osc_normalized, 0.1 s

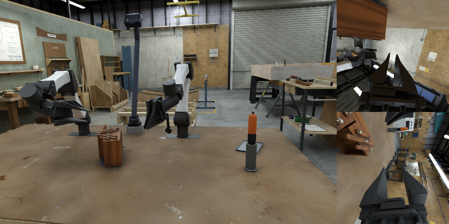R 500 -26 221, 3 97 -25, -13 26 96, 40. L 396 191 148, 77 -56 -30, 60 80 6, 16. Camera 1331 450 419, -96 -17 -21, -17 99 -3

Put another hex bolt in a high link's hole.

[0.000, 0.000, 0.000, 0.000, 0.000, 0.000, -0.07, -0.070, 0.131, -0.021, 0.033, 0.025, 0.084, 0.58]
